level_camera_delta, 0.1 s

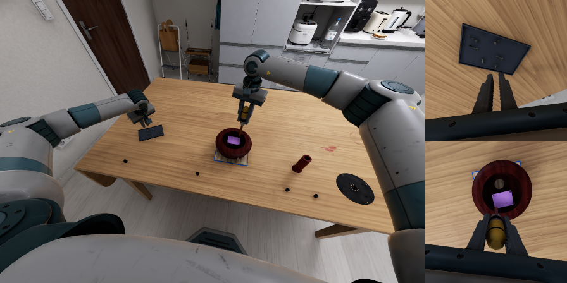R 149 469 510, -1 100 0, -85 0 53, 29. L -408 605 617, -30 90 31, -68 3 -73, 13. Base. Camera 1425, 0 78 63, 100 0 0

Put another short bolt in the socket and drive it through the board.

R499499499500500500490 L494502503501501505500 B500500500
